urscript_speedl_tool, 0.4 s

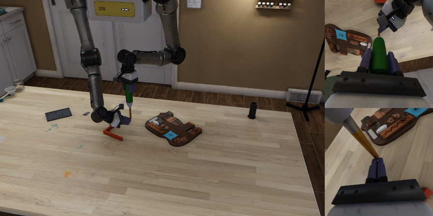R -200 964 1385, 80 49 35, 32 15 -94, 2. L -181 755 1388, -1 100 0, -77 -1 64, 37. Base. Camera 1780, 0 53 85, 100 0 0

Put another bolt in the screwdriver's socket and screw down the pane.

speedl(in_tool([-0.001, 0.001, 0.001, 0.00, 0.00, 0.01]), a=5) # right
rq_move(229) # right
speedl(in_tool([0.000, 0.000, 0.000, 0.00, 0.00, 0.00]), a=5) # left
rq_move(255) # left
set_base([0.000, 0.000, 0.000])
